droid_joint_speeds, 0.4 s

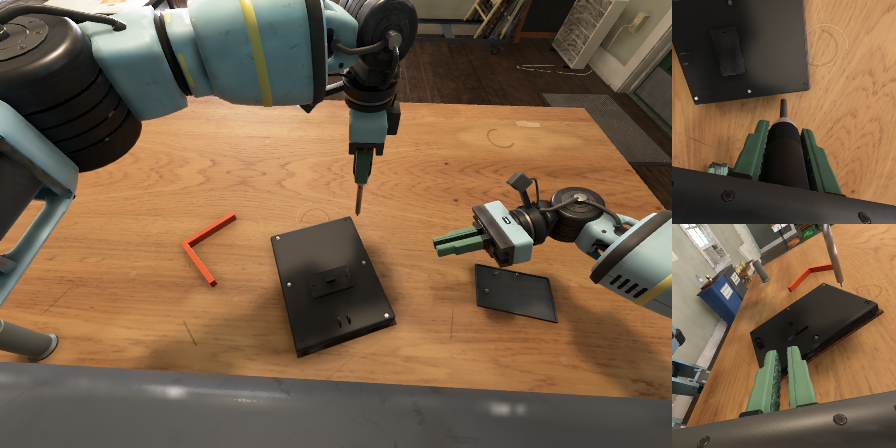R joints 70 54 -61 92 -40 65 -77, 455 -170 127, -16 94 -29, 96 8 -26, 9. L joints 122 5 -93 71 -83 91 -23, 542 -21 224, 0 0 -100, 100 0 0, 31. Torso joints 419. Base. Head 3 54. Camera 181 4 557, 59 3 -81, 5 -100 0

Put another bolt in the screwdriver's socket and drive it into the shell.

[0.44, 0.26, -0.42, 0.32, -0.56, -0.14, 1.42, 0.91, -0.16, 0.05, -0.08, -0.24, -0.11, -0.13, -0.29, 0.99, 0.000, 0.000, 0.000, 0.000, 0.00, 0.00]
